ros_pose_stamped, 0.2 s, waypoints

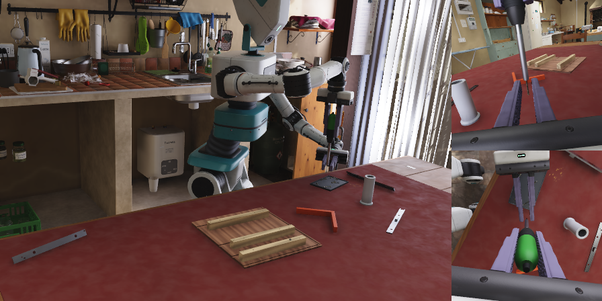R 427 -97 240, 1 -1 -100, 97 -22 1, 30. L 429 -89 99, 0 -100 -5, -100 0 0, 19. Base. Camera 589 -1949 702, -29 91 -29, 95 31 5
right_pose: {position: {x: 0.4269, y: -0.0970, z: 0.2399}, orientation: {x: 0.783, y: 0.622, z: -0.001, w: 0.007}}
right_gripper: {position: 0.0300}
left_pose: {position: {x: 0.4285, y: -0.0891, z: 0.0992}, orientation: {x: 0.513, y: -0.513, z: 0.487, w: 0.486}}
left_gripper: {position: 0.0195}
base: {forward: 0.0000, left: 0.0000, turn_left: 0.000}

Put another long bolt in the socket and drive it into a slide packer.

right_pose: {position: {x: 0.4272, y: -0.0970, z: 0.2398}, orientation: {x: 0.785, y: 0.620, z: 0.001, w: 0.002}}
right_gripper: {position: 0.0000}
left_pose: {position: {x: 0.4280, y: -0.0883, z: 0.0993}, orientation: {x: 0.518, y: -0.511, z: 0.485, w: 0.485}}
left_gripper: {position: 0.0243}
base: {forward: -0.0005, left: 0.0000, turn_left: 0.001}
